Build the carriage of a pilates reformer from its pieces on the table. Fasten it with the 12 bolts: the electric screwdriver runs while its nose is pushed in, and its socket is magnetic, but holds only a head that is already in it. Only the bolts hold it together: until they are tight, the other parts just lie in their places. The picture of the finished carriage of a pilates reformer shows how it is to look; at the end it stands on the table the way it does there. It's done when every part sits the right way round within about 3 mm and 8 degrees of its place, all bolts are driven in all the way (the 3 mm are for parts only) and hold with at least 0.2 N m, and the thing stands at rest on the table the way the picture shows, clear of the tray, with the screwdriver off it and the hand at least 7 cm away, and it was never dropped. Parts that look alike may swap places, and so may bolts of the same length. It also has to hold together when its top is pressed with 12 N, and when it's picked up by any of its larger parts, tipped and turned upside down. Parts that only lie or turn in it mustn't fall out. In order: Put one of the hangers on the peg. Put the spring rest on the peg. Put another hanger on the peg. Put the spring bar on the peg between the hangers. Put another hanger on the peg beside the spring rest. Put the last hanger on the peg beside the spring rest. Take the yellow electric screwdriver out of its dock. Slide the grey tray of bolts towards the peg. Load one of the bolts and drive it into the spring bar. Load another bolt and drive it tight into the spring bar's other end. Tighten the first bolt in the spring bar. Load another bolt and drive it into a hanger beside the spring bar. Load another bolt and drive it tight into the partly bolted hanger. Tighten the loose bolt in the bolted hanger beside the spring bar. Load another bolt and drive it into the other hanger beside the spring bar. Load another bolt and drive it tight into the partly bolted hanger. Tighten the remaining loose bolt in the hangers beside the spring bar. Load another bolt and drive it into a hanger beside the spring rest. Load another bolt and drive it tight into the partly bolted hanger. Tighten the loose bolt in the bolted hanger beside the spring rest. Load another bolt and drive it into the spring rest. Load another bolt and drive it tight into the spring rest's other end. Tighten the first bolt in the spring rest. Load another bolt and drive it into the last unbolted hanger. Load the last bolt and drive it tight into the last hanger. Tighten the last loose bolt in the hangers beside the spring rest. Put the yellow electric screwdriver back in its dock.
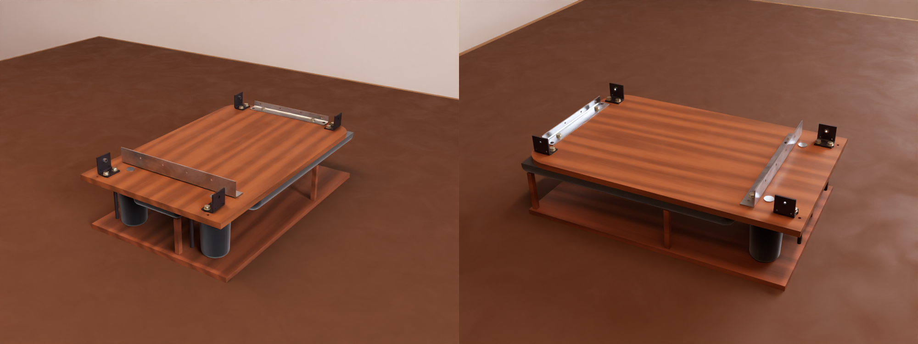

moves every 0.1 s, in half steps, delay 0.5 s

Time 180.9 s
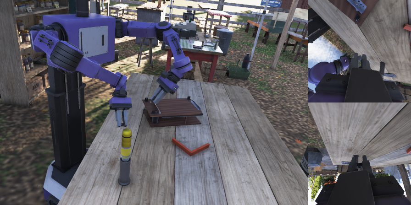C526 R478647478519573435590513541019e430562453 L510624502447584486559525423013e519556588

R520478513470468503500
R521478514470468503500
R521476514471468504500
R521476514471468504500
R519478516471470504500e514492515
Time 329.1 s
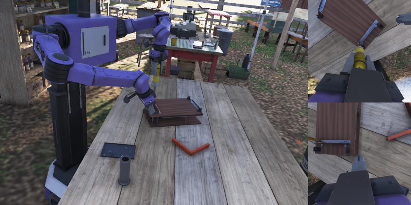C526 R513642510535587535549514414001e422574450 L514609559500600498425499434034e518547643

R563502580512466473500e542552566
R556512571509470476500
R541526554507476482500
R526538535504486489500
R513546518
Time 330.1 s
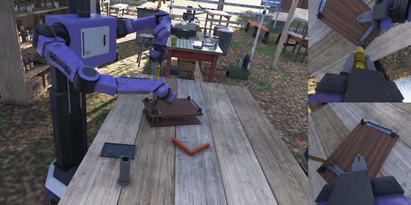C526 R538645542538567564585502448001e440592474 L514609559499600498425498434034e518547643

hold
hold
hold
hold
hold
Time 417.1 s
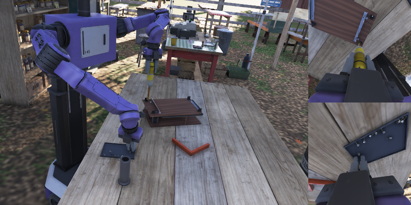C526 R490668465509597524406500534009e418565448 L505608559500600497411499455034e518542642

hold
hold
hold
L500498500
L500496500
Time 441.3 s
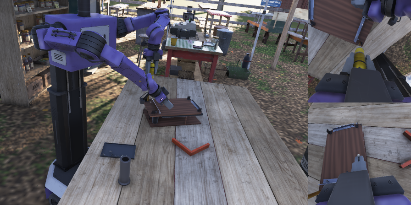C526 R538643529566569529533508406001e446556472 L506609559499600498411499455034e518542641

R500526500
R500514497
hold
hold
hold
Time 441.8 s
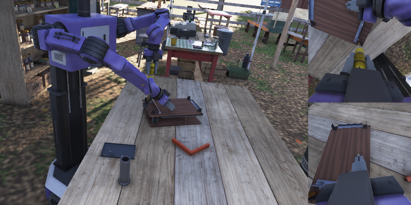C526 R541648534566567534545501411001e448561476 L506609559499600498411499455034e518542641

hold
hold
hold
hold
hold
hold
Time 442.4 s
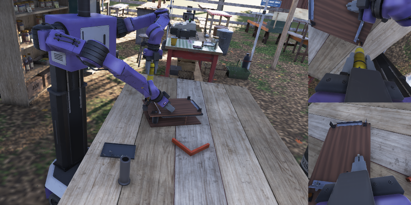C526 R541650534566566534545501411001e448565475 L506609559499600498411499455034e518542641

hold
hold
hold
hold
hold
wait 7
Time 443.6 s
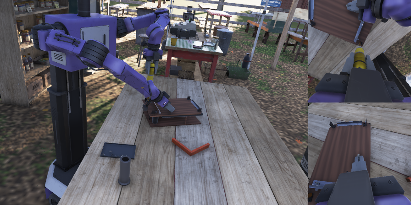C526 R541650534566566534545501411001e448565475 L506609559499600498411499455034e518542641

hold
hold
hold
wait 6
L500500500
L500492500
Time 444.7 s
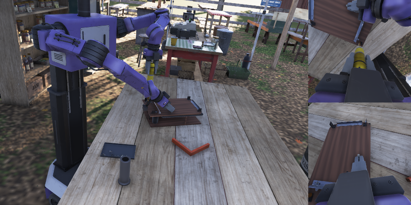C526 R541650534566566534545501411001e448565475 L506609559499600498411499455034e518542641

L503482500
L506462501
L516450505
L545452514498500504500
L577464522496500508500
L603478528496500511500
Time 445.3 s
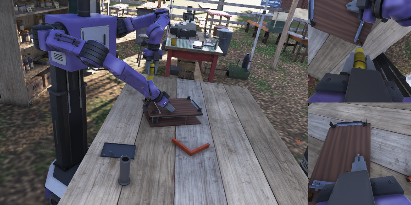C526 R541650534566566534545501411001e448565475 L506609559499600498411499455034e518542641

L610486527496500511500e498528527
L613488518494500512500
R500504500500500500500 L612488503494500512500
L610488483492500513500
L603490460492500513500
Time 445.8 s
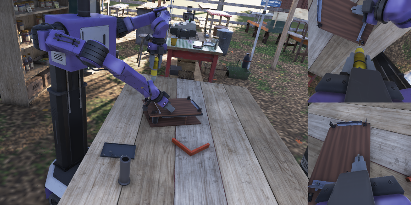C526 R541650534567566534545501411001e448565475 L512600561497600497411496455034e516540645

L588494434491500512500e530500417
L572498413491498512500
L554504399491498512500
L539510396493500510500
L520522420496500508500
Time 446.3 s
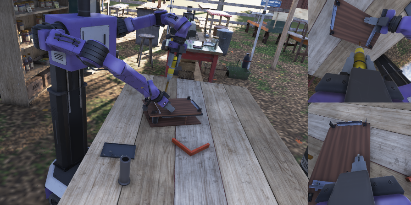C526 R541650534567566534545501411001e448565475 L537597564487599493412485455034e517544646

L504530449
L495532476
L493526490
R498502501 L495518496
L496512498498500501500
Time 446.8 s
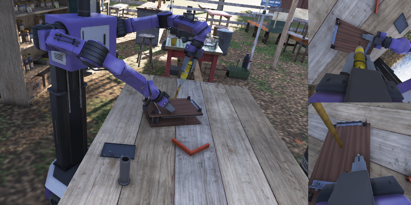C526 R541650534567566534545501411001e448565475 L553597546476596487414473456034e523544624

hold
hold
hold
hold
hold
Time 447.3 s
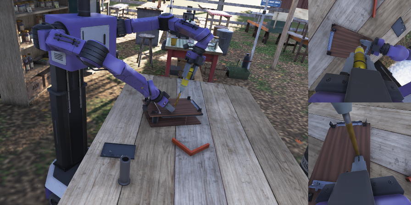C526 R541650534567566534545501411001e448565475 L553603540475596487415471456034e524546618

hold
hold
hold
hold
hold
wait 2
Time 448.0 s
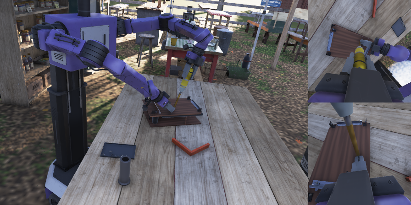C526 R541650534567566534545501411001e448565475 L553604540475596486415471456034e524547618

hold
hold
hold
hold
hold
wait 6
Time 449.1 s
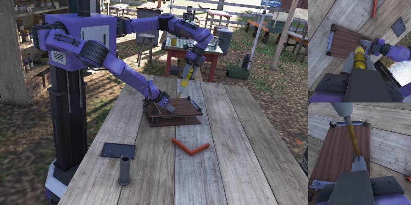C526 R541650534567566534545501411001e448565475 L553604540475596486415471456034e524547618

hold
hold
hold
hold
hold
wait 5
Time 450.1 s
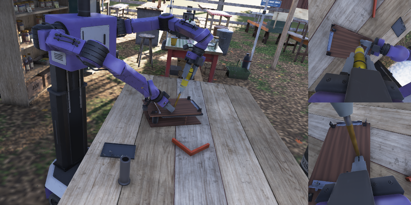C526 R541650534567566534545501411001e448565475 L553604540475596486415471456034e524547618

hold
hold
hold
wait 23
L498500497
L496498495
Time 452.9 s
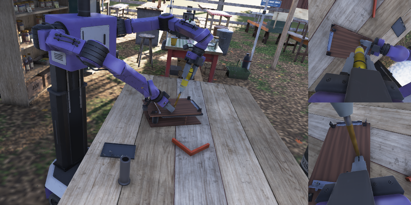C526 R541650534567566534545501411001e448565475 L553604540475596486415471456034e524547618

hold
L496500495
L496504498
L496510498e504512505
L497510500
L497512500
hold
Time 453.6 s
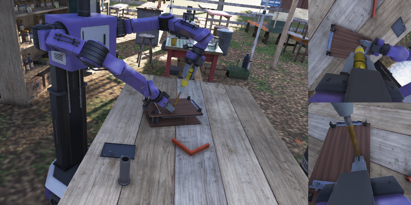C526 R541650534567566534545501411001e448565475 L552604539475596487415472456034e524546618

R501500502 L499506498
R503498500 L499500498
R503496500 L500496500
hold
hold
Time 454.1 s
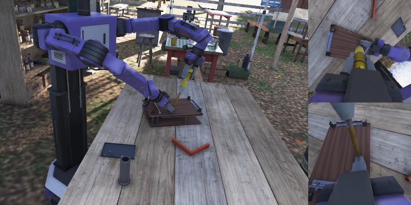C526 R541650533567567534545501411001e448564475 L552605539475596486415471456034e524548618

hold
hold
hold
hold
hold
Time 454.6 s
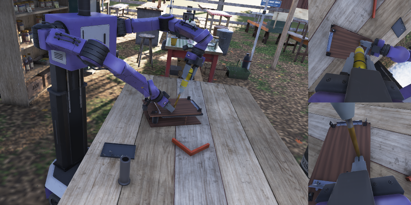C526 R541650534566567534545501411001e448564475 L553605539475596486415472456034e524548618

R503500500 L494498502
R501502502 L492498503
R501504502
L492500503
L494504502
L494508499
L495510496
L495512496
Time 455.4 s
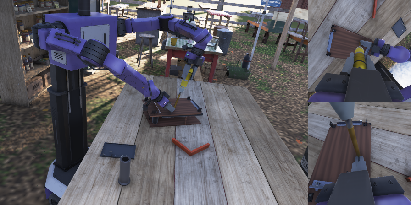C526 R541650534566567534545501411001e448564476 L552604539476596486414472456034e524547619

hold
R502502499
R503500500 L497502500
R503498500 L499498498
L497496500
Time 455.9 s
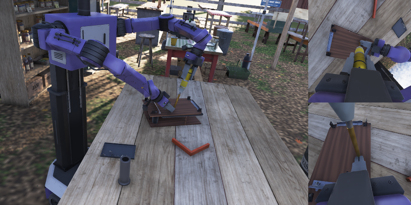C526 R541650534566567534545501411000e448565476 L552605539477596486414472456034e524547619

hold
R500500500 L500498500500500500500
hold
hold
hold
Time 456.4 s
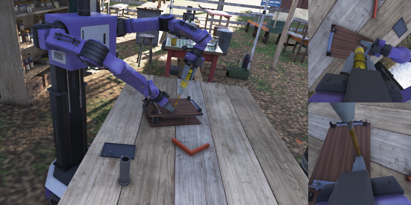C526 R541650534566567534545501411000e448564475 L552605539476596486414473456034e524547619

hold
hold
hold
hold
hold
hold
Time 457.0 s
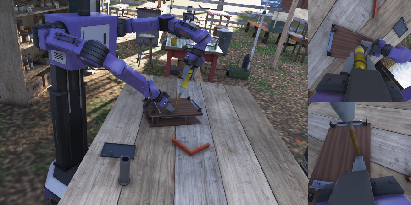C526 R541650534566567534545501411000e448564475 L552605539477596487414473456034e524547619

hold
hold
hold
hold
hold
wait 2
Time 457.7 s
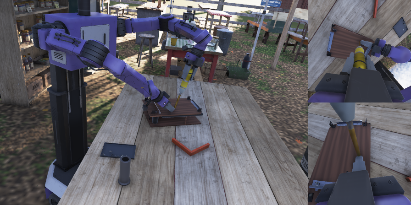C526 R541650534566567534545501411000e448565475 L552605539477596487414473456034e524547618

hold
hold
hold
hold
hold
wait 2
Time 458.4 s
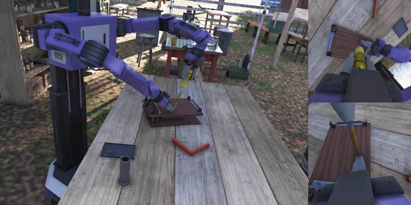C526 R541650534566567534545501411000e448565475 L552605539477596487414473456034e524547618

hold
hold
hold
hold
hold
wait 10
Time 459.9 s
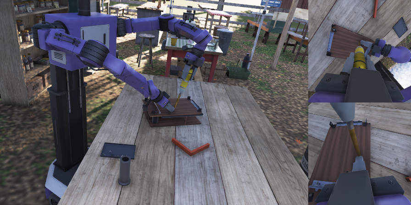C526 R541650534566567534545501411000e448565475 L552605539477596487414473456034e524547619

hold
hold
hold
hold
hold
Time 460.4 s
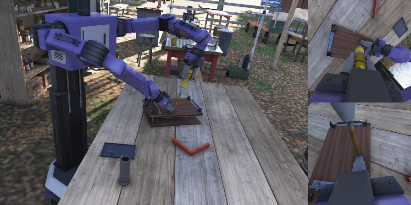C526 R541650534566567534545501411000e448565475 L552605539477596487414473456034e524547619

hold
hold
hold
hold
hold
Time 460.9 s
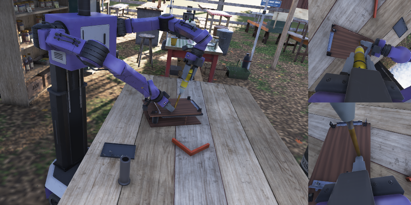C526 R541650534566567534545501411000e448565475 L552605539477596487414473456034e524547619

hold
hold
hold
hold
hold
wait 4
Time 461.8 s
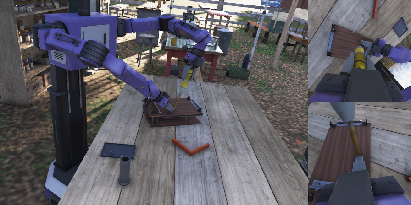C526 R541650534566567534545501411000e448565475 L552605539477596487414473456034e524547619

hold
hold
hold
hold
R500500500500500500514
hold
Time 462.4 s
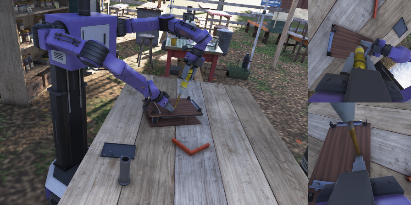C526 R541650534566567534545501411000e448565475 L552605539477596487414473456034e524547619

hold
R499500498
hold
R497498500 L500492500
R494494499 L501484502
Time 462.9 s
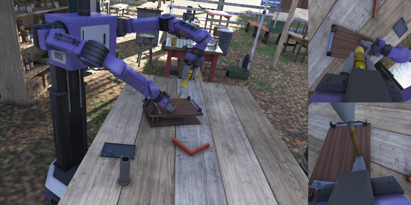C526 R541650534566567534545501411000e448565475 L552605539477596487414473456034e524547619

R486482495 L504470505
R477470490 L502458506
R472456486497500502500 L476456515502500496500
R469448486492502503500 L440464523504500492500
R472446486483504508500 L406474531506500488500e488478567
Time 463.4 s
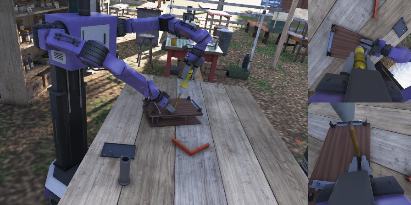C526 R541650534566567534545501411014e448565475 L552605539476596487414473456034e524547619

R469450486471508512500 L392480533506500488500
R471462474465508516500 L389486536506500488500
R468476457460506520503e509372596 L392494536506500488500
R469490436461502524500 L392498536508500487500
R470498420462500526496e500414590 L392502533508500487500
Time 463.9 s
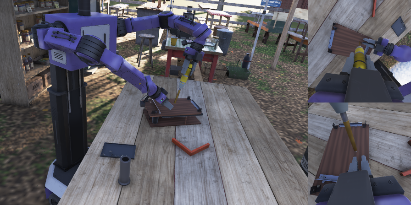C526 R537643531566568533545500410014e445558471 L549598541479597488414475456034e523543622

R472504409465498526500 L391506532508500487500
R469514406466496528500 L391514532508500487500e490488517
R464524402467492530500 L408524527507500490500
R460530400468490531500 L430534523505500494500
R459532398471486532500 L459536516503500498500
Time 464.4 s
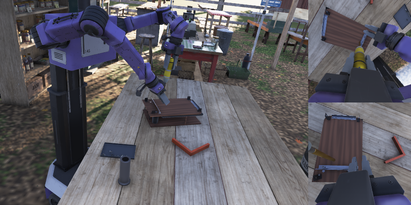C526 R530636524558581512542483411017e447533485 L526596549490599492412487455034e519539635

R458534401472486533503e494534455 L480532510
R455536404475484534500 L494522505
R451538404475484534496
R448536407478482534500
R444534412478482534500
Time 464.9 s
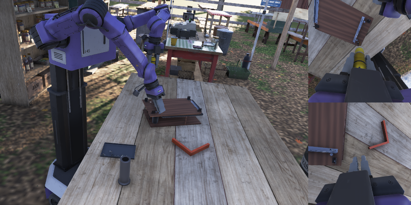C526 R523639504540591492550471419013e445529486 L505600555499600497411498454034e517536639

R440532420481482534500e496526478
R435530426482480536500
R429528436484480535500
R425526444485480536503
R422524453486478535500e498514491
